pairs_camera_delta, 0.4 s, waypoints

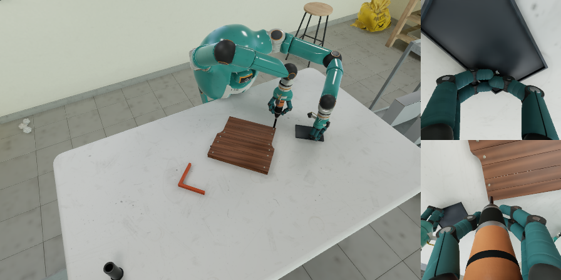R 342 -145 1289, 2 64 77, -89 -35 31, 25, tips 0 -22 145, 12 22 146, -12 19 146. L 574 -10 1383, 6 74 67, 82 -42 39, 0, tips 0 5 128, 12 -5 129, -12 -4 129. Base. Camera 1065, -1 -64 -77

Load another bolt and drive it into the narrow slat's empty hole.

R: position x=+0 y=+3 z=+2 grip=-15 thumb thumb_x=+0 thumb_y=+14 thumb_z=-5 index index_x=+0 index_y=-14 index_z=-5 middle middle_x=+0 middle_y=-9 middle_z=-3 | L: position x=+1 y=-3 z=+0 rotation rx=+0.2 ry=+0.2 rz=+0.0 thumb thumb_x=+0 thumb_y=-1 thumb_z=-1 index index_x=+0 index_y=+2 index_z=+0 middle middle_x=+0 middle_y=+1 middle_z=+0
